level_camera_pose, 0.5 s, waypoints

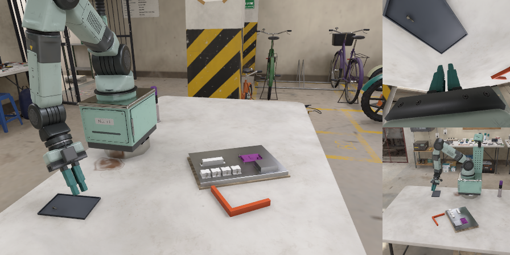R -321 425 619, 36 87 -33, 68 0 74, 12. Camera 1271, -1 37 93, 100 2 0
R420606405536587467568500574012

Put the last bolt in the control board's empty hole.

R396612410576561478528500596012
